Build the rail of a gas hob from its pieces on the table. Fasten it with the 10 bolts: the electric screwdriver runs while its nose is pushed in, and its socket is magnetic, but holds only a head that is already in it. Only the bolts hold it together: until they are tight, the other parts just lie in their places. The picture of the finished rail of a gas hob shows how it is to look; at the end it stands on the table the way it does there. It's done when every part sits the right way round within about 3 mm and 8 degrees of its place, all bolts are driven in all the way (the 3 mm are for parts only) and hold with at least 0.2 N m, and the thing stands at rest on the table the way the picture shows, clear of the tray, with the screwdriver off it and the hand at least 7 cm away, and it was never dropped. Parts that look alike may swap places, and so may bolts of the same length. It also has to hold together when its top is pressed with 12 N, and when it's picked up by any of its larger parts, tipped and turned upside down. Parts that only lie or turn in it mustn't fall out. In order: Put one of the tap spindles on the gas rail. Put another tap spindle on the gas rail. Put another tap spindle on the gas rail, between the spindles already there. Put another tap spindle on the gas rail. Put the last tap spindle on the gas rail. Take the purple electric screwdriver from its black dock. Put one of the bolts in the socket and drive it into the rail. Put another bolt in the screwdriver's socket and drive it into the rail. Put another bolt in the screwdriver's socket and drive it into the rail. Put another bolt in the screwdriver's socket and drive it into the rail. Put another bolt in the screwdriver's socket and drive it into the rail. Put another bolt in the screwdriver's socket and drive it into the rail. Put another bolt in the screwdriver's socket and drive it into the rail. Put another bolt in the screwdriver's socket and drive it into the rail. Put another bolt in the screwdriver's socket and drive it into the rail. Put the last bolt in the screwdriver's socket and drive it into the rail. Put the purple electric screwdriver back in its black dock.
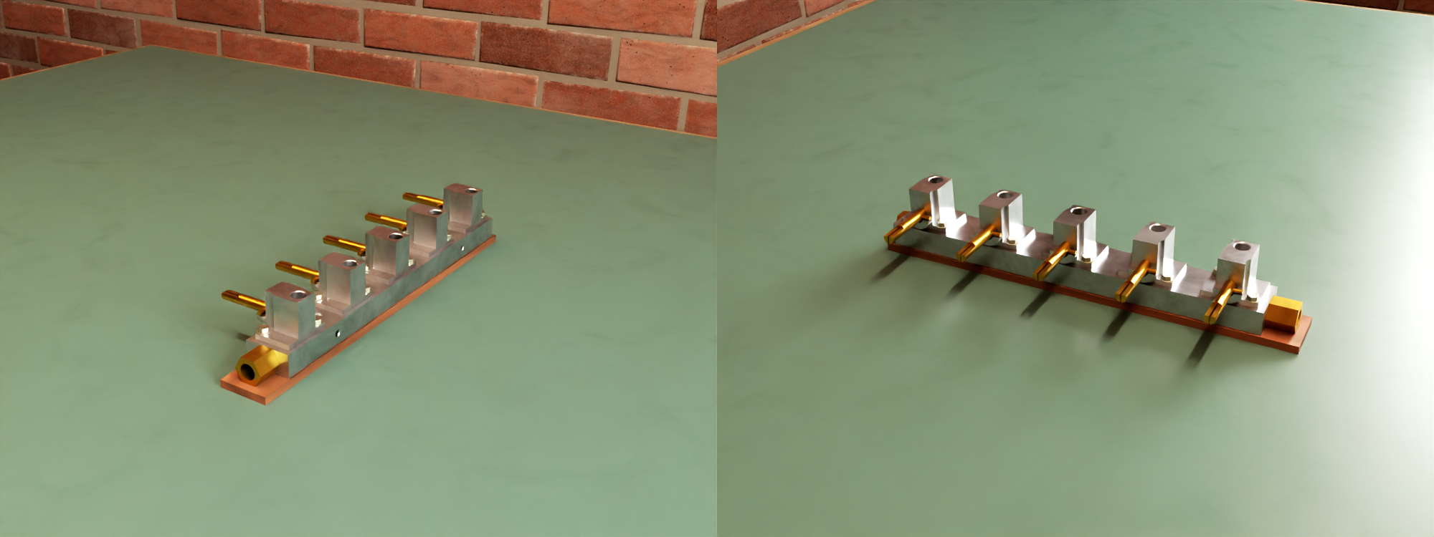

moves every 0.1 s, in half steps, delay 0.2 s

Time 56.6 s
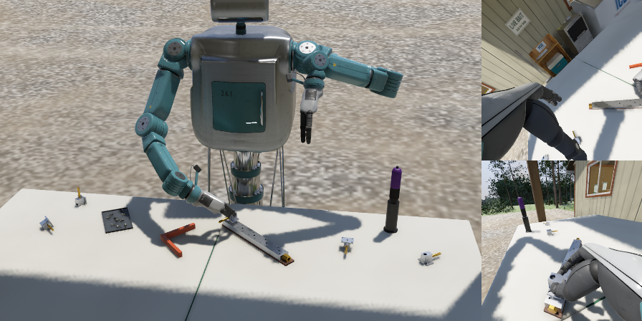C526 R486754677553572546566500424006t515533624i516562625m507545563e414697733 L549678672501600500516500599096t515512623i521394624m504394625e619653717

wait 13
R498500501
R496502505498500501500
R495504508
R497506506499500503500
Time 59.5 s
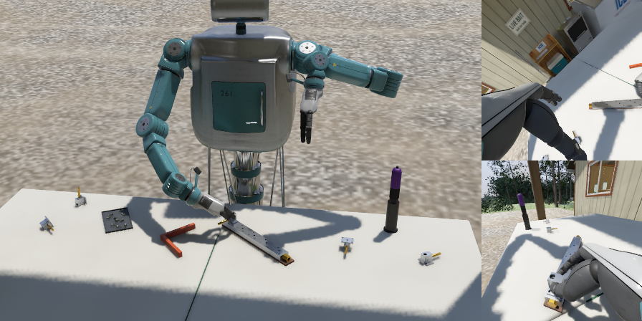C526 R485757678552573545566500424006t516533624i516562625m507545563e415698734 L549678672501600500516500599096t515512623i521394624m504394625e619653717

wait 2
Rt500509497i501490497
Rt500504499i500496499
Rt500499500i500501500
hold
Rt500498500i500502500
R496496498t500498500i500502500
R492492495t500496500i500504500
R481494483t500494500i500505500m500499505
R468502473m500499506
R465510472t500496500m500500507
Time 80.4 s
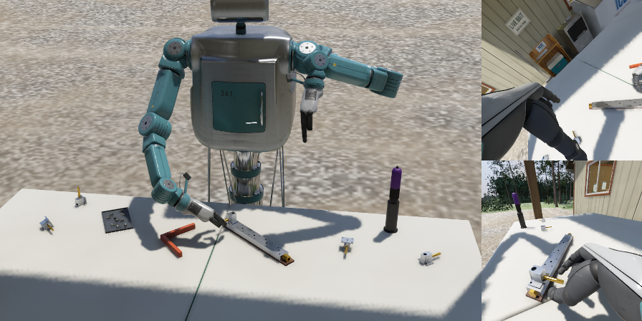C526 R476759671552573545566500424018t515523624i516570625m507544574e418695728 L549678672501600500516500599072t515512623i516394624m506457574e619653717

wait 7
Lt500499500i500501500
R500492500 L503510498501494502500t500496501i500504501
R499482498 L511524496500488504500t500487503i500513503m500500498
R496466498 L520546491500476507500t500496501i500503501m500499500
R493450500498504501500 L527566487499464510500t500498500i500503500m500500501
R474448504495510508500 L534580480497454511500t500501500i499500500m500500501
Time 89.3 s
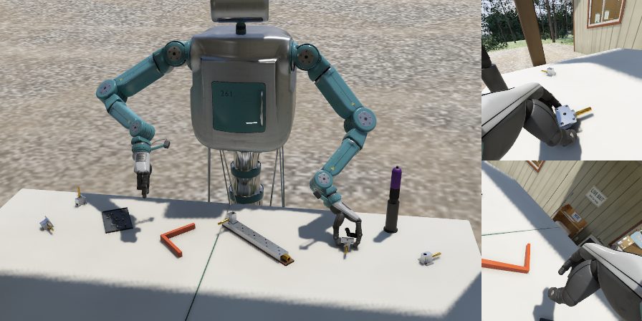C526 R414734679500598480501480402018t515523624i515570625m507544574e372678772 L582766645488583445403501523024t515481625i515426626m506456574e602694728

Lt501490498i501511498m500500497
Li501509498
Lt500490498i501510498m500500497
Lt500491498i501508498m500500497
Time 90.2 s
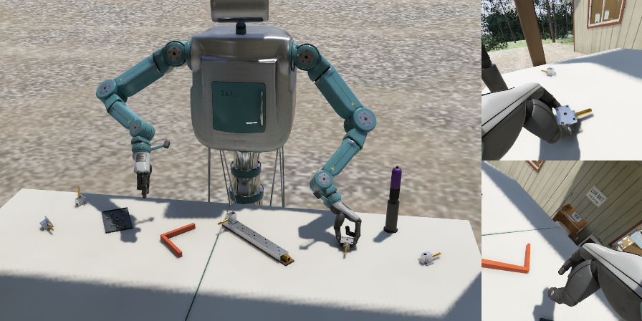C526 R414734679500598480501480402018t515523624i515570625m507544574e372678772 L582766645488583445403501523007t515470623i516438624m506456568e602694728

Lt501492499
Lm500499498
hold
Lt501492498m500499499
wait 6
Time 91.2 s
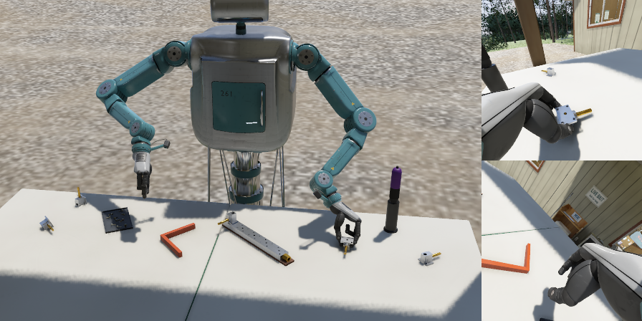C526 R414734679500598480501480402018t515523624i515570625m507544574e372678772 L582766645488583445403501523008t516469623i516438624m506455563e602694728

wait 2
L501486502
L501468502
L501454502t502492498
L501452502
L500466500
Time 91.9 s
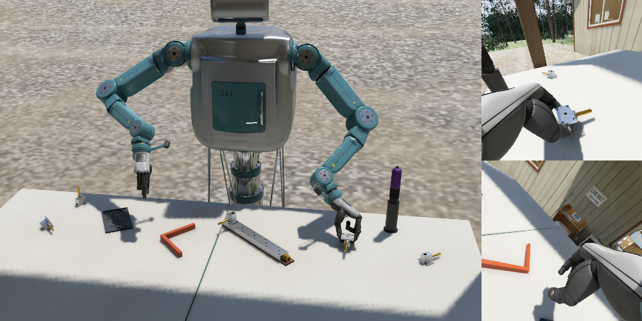C526 R414734679500598480501480402018t515523624i515570625m507544574e372678772 L582762646488583445403501523008t516469623i516438624m506455563e604692729

L500486500
Lt501492498
hold
hold
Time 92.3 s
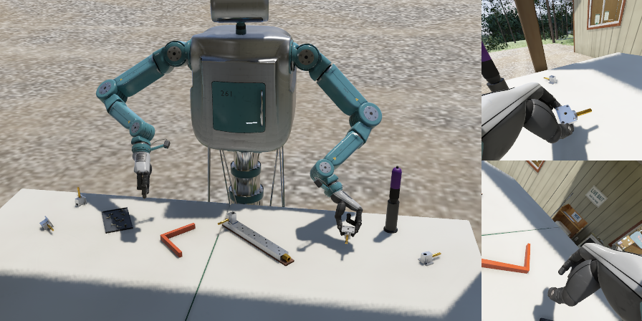C526 R414734679500598480501480402018t515523624i515570625m507544574e372678772 L582756646488583445403501523008t516469623i516438624m506455563e607690729

B500502500
B500512500
B500528500
B500541500
B500547500
B499544500
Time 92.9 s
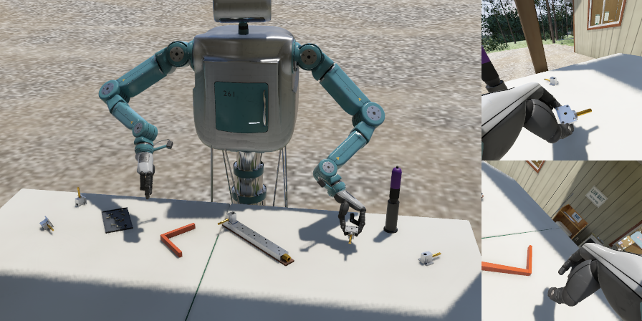C526 R421734677501598480501480402018t515523624i515570625m507544574e383678770 L590756645488583445403501523008t516469623i516438624m506455563e617690727

B499533499
B500516499
R496502500500500500500
hold
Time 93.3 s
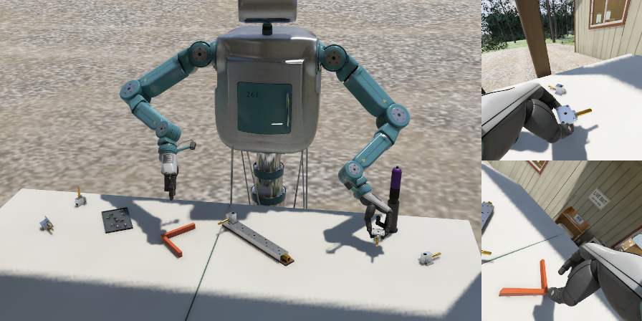C526 R439734675500598480501480402018t515523624i515570625m507544574e396678768 L607756642487583445403500523008t516469623i516438624m506455563e631690725

hold
hold
hold
hold
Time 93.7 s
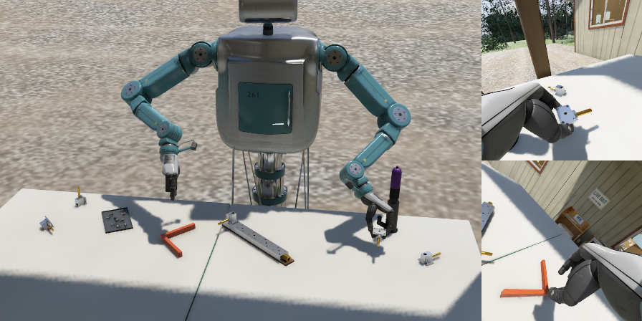C526 R438734675500598480501480402018t515523624i515570625m507544574e397678768 L607756642488583445403501523008t516469623i516438624m506455563e631690725

hold
hold
hold
hold
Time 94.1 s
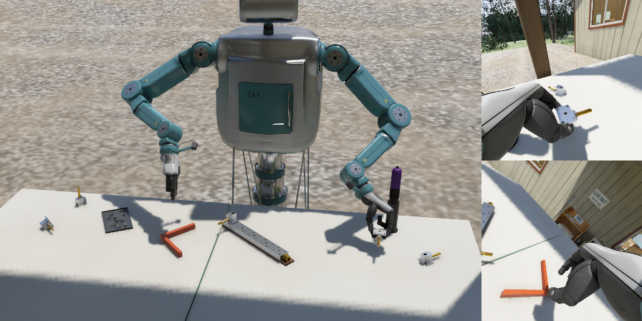C526 R438734675500598480501480402018t515523624i515570625m507544574e397678768 L607756642488583445403501523008t516469623i516438624m506455563e631690725

hold
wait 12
R502500499 L498498501501500502500
R509498499499504494500 L486496504501502509500
R518496499498508485500t499499500i500501500 L472494507501504518500
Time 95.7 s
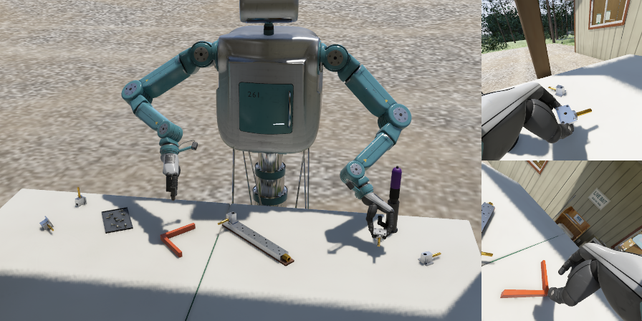C526 R439734675500598480501480402018t515523624i515570625m507544574e397678768 L607756642487583445403500523008t516469623i516438624m506455563e632690725

R532492495499514475500 L448490510504504530500
R543490494499520466500t500498500i500502500 L426486513505506541500
R551490491499524459500 L419484515507506547500
R554490494499526454500t500498500 L418482518508506549500e510490501
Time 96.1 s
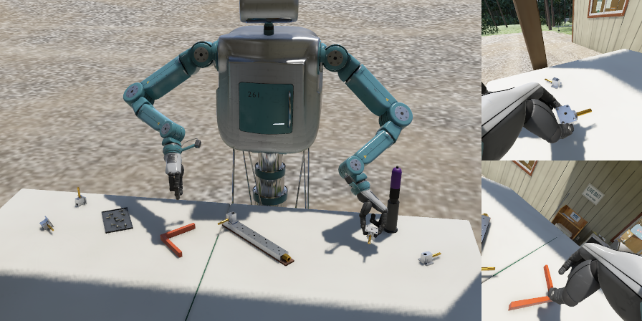C526 R444733674512597479491480403020t515523624i515571625m507544574e398681768 L598754644472580447405483525008t516469623i516438624m506455563e633689726

R555490495499526454500 L415482517511508549500
R554492496498524457500t500498500i500501500 L412482517512508551500
R553494495501524458500 L413484518514506552500
R554494496502524457500 L413486518518506550500
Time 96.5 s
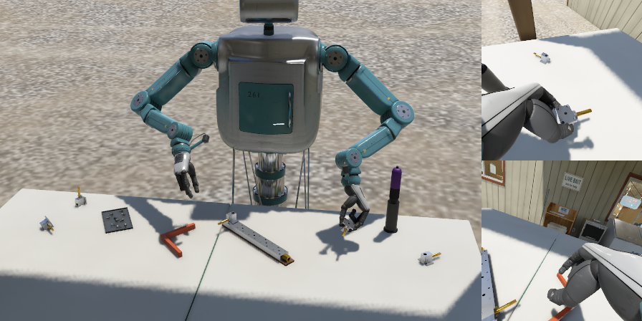C526 R457730672538588473467486407022t515521624i515573625m507544574e404689769 L578750647442568455418449527008t516469623i516438624m506455563e634688726

R557492494501522455500 L409486519519506549500e488508491
R559492493501522455500i500501500 L407486520519506549500
R554492494502522457500e553540508 L411488518521506548500
R547494498504520460500 L418488514522506545500
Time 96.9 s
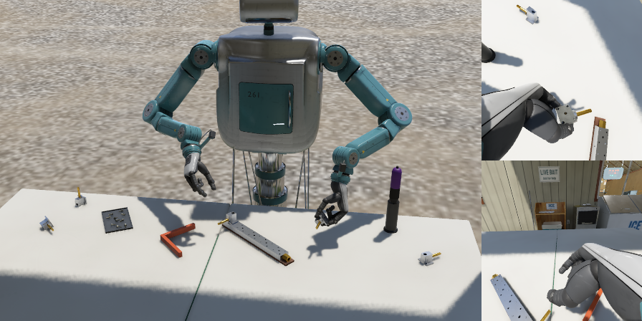C526 R470728671560572465449501414024t515520624i515573625m507544574e414699772 L558746652419547465444420521008t516469623i516438624m506455563e632690726

R536496498503514470500 L415490513524508544500
R522498498502508483500 L411492515525508543500
R511498498500504493500 L409492514528508544500
L409492514530510543500
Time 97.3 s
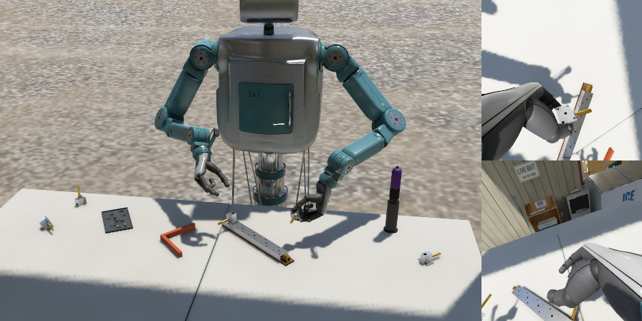C526 R479726670572556459441518421024t515520624i515574625m507544574e425706773 L538743656406522475475403508008t516469623i516438624m506455563e626694723

L404488515532512542500
L403486517533512541500
L404486519533512536500
L407488520532512535500
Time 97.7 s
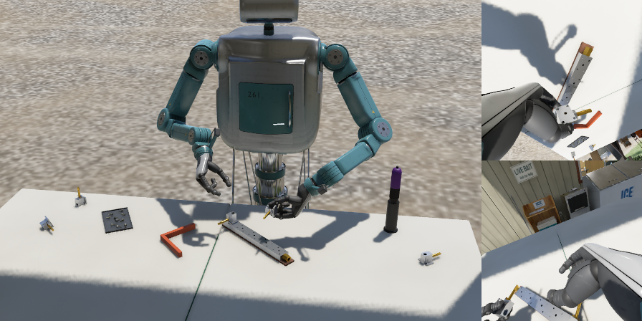C526 R480726670572555458440519422024t515520624i515574625m507544574e427708774 L518740659401496484507401486007t516469623i516438624m506455563e614700719

L410488516531514533500
L417488512530514531500t501491498i501509498
L435490508523512524500
L459494505513508513500
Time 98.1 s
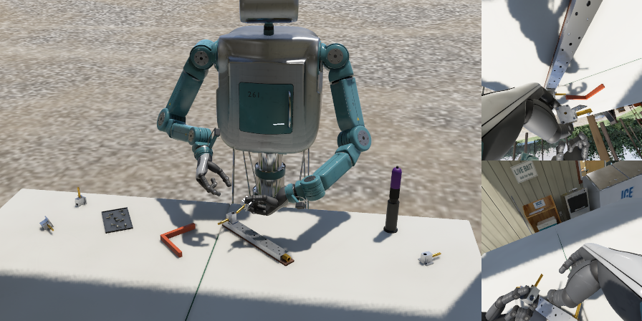C526 R480726670572555458440519422024t515520624i515574625m507544574e427708774 L498736663404473490529412461007t516469623i516438624m506455563e596705716

R500500500 L483498503506502506500
L496500500
hold
hold
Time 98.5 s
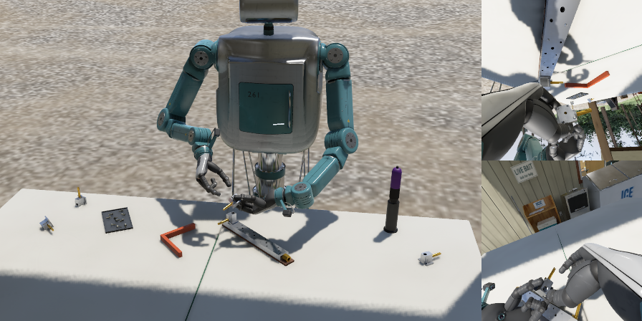C526 R480726670572555458440519422024t515520624i515574625m507544574e426707774 L491734664407465491535419452007t516469623i516438624m506455563e584705713

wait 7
Li501510497
hold
hold
hold
hold
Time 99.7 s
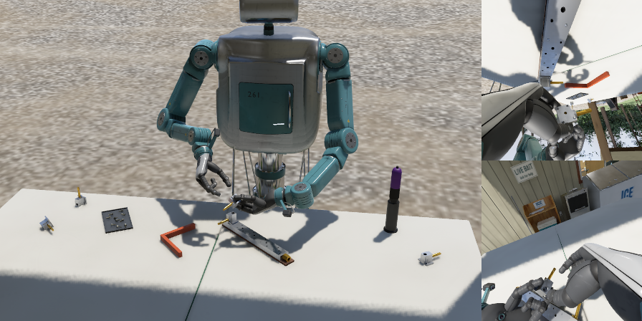C526 R480726670572555458440519422024t515520624i515574625m507544574e426707774 L491734664407465491535419452007t516469623i516438624m506455563e584705713

hold
Lt500492498
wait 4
R502502499
R510506497499504505500
R519510493499508510500
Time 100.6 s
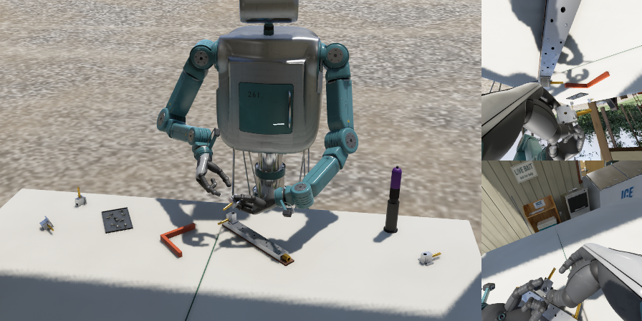C526 R480726669572555458440519422024t515520624i515574625m507544574e426707774 L491734664407465491535419452007t516469623i516438624m506455563e584705713

R529514490499510510500
R531516489499510510500
R523514489
R516512488
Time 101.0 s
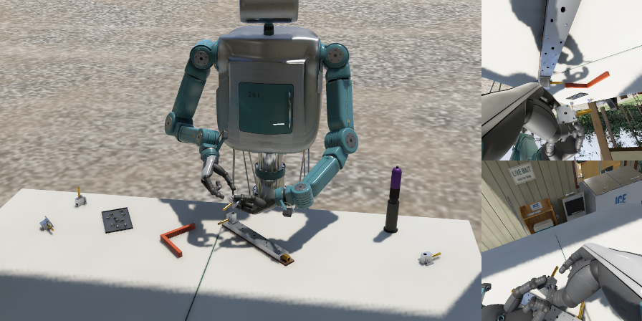C526 R484729668566559454435515425024t515520624i515574625m507544574e434711773 L491734664407465491535419452007t516469623i516438624m506455563e584705713

R511510491
R509508495
R507504496
R503504498
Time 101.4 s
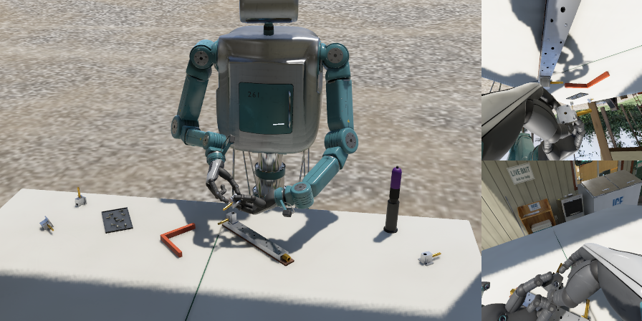C526 R487731665564560453433513427024t515520624i515574625m507544574e440713771 L490734664407465491535419452007t516469623i516438624m506455563e584705713

hold
R500500500
Rt500501500i500499500
hold
Rt501505500i501495500m500500499
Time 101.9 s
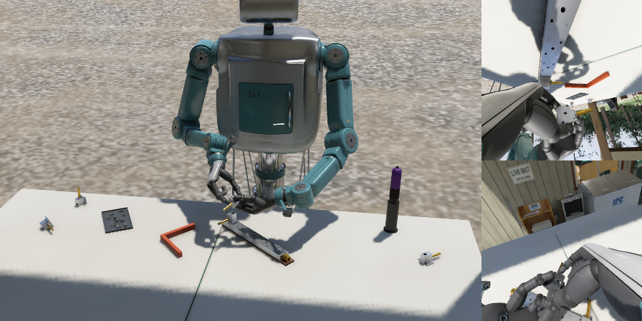C526 R488732665564560453433513427024t515520624i515574625m507544574e441713771 L491734664407465491535419452007t516469623i516438624m506455563e584705713

Rt501510499i501491499m500500497
Rt501513498i501488498
Rt500512498i501489498m500500497
Rt499497501i499502501m499500503
Rt500502500i500497500m500500502
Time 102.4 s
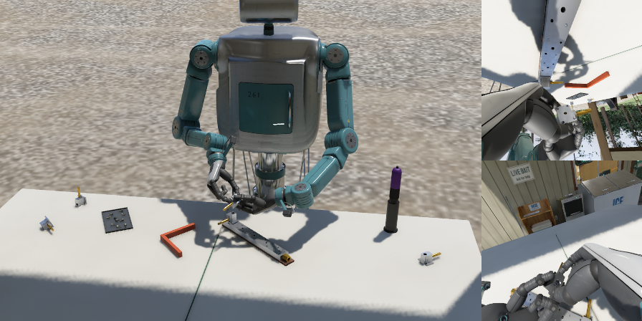C526 R488732665564560453433513427013t516527624i516568625m507544572e441713771 L491734664407465491535419452007t516469623i516438624m506455563e584705713

Rt501507498i501492498m500500499
Rt501511497i502488497m500500497
Rm500500497
Rt501512497i501488497m500500497
Rm500500497
Rm500500497
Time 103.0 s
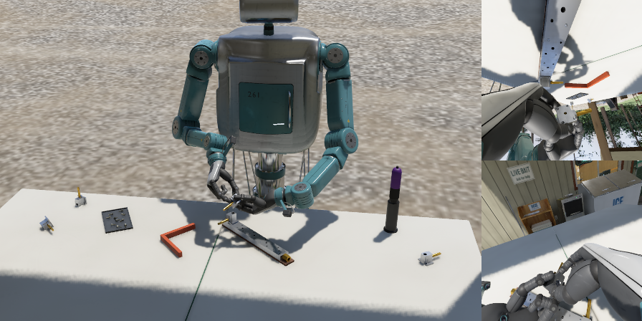C526 R488732665564560453433513427012t516528624i516567625m506544570e441713771 L491734664407465491535419452007t516469623i516438624m506455563e584705713

Rm500500497
Rm500500497
Rm500500497
Rm500501498
hold
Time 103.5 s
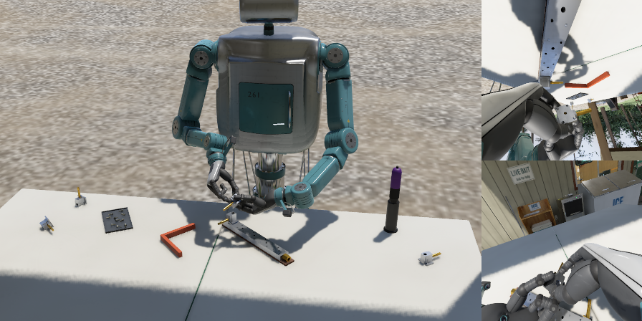C526 R488732665564560453433513427012t516528624i515567625m507544565e441713771 L491734664407465491535419452007t516469623i516438624m506455563e584705713

Rm500501499
hold
hold
hold
hold
hold
hold
hold
hold
hold
Rt500511497
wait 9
Lt500492498
hold
hold
hold
hold
hold
Lt500495499i501506499
Lt500499500i500501500
Lt500501500i500499500
Lt500502500i500499500
Lt500502500i500499500
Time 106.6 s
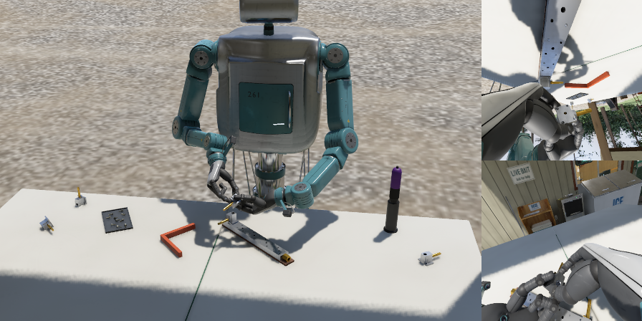C526 R488732665564560453433513427013t515528624i515567625m507545563e441713771 L491734664407465491535419452008t516469623i516437625m506455563e584705713

Lt500503500i500498500
Lt500508500i500491500m500501503
Lt500514501i500483500m500501506
Lt500513501
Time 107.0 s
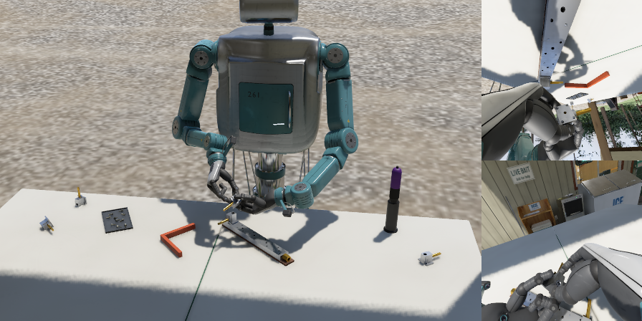C526 R488732665564560453433513427013t515528624i515567625m507545563e441713771 L490734664407465491535419452013t515472623i516434625m506455563e584705713

Lt500509500i500492500m500500506
Lt500505500m500500506
hold
hold
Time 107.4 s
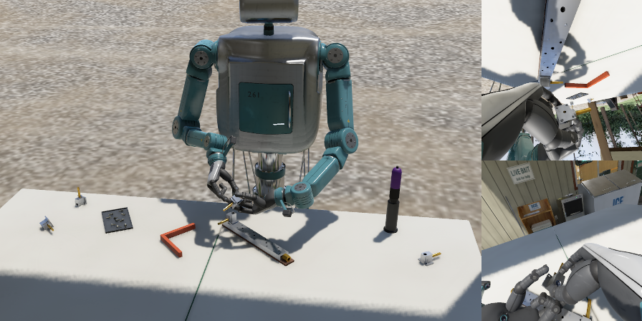C526 R488732665564560453433513427013t515528624i515567625m507545563e441713771 L490734664407465491535419452033t515486624i516419625m506456570e584705713

Lm500500501
hold
Rt502511498
L503502501
L513504502
R502502499502500503500 L527508503
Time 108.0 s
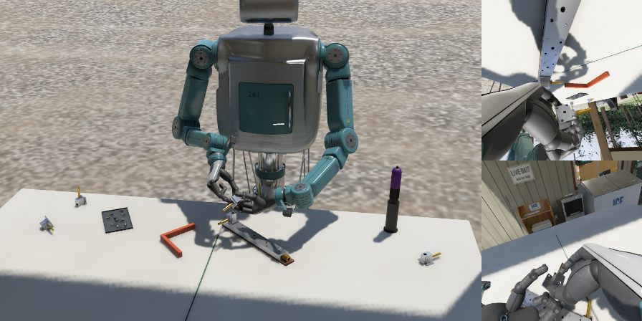C526 R488732665564560453433513427013t515528624i515567625m507545563e441713771 L491734664407465491535419452035t515488624i516419625m506456574e584705713

R509504495506502510500t501512497 L541512503497500499500
R517508490512504521500 L552514502490500499500
R530514484520506534500e545504443 L556510500476500498500
R542522480528506544500e545496411 L556506497460498496500
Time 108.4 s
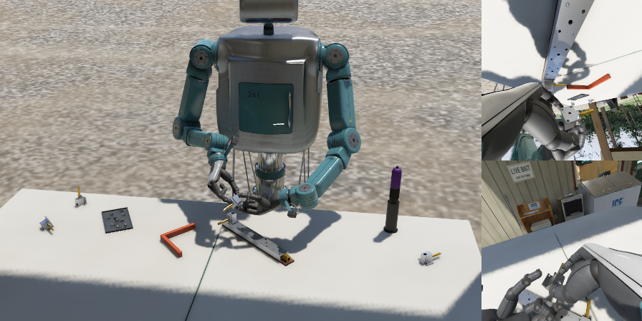C526 R489733665562563454433513427013t516528624i515566625m507545563e442714769 L496736665407465491535419453035t515488624i516419625m506456574e587706715

R547524477535506547500 L552502493449496493500e555498519
R549526476538504549500 L549498489441498491500
R551524477542502547500e582464394 L549496489440500489500
R547526477541502543500e567446389 L548496488442500488500
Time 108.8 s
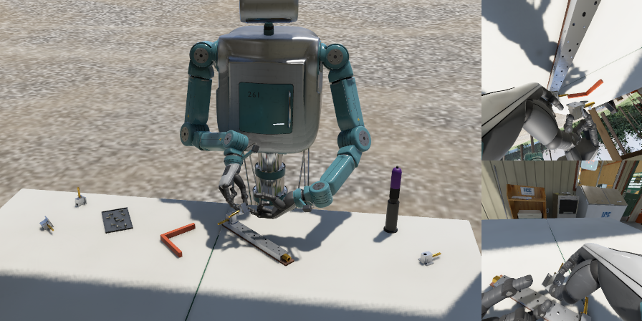C526 R496738661538586466427506432013t516528624i515567625m507545563e453713753 L507738664405467499532408477035t515488624i516419625m506456574e598706719

R538530478536502534500e557438399 L545496490444502487500
R528534481529502525500e547444426 L545496490444502484500
R516536491515500514500e526464457 L548494490445504481500
R505534497506500506500 L549490489446506479500
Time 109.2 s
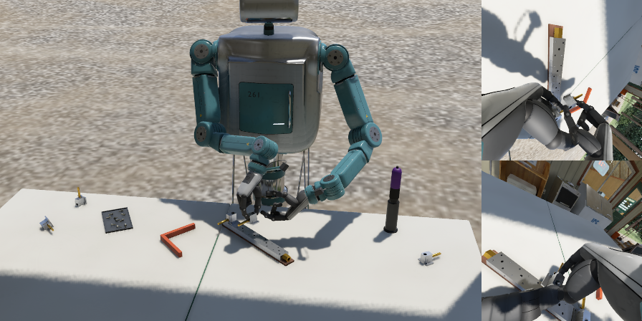C526 R505745657508599493425502434013t516528624i515566625m507545563e469703730 L518737662403479512523405519035t515488624i516419625m506456574e607705723

R499526498503500501500t500512497e498492489 L548488490445506477500
R499516498 L546490492445508474500
R499510498e495494491 L546492492450510474500
L544492493452510473500
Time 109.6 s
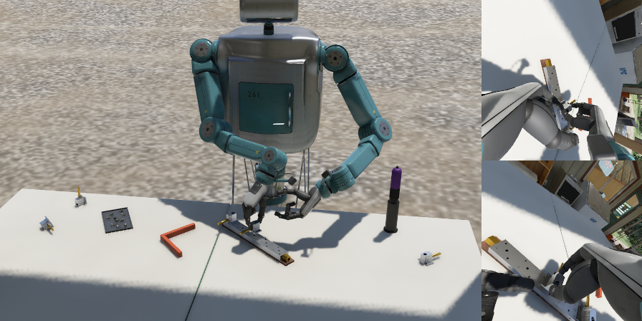C526 R506752656501600501424501435013t515528624i515566625m507545563e473698724 L528736660402501519510418556035t515488624i516419625m506456574e617702726

R500502500 L544492493452510470500
L544492493452512466500
L545492494453514463500
L544494495455514464500
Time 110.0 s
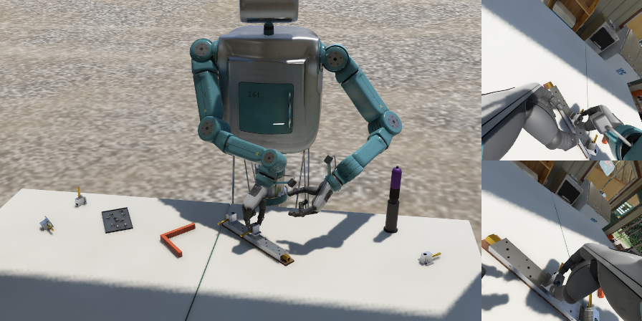C526 R506753656501600501424502434013t515528624i515566625m507545563e472697723 L538736658407530521500443582035t515488624i516419625m506456574e625697728

L542494492458514464500
L541492490462514462500
L542490492462516460500
L544492495462516455500
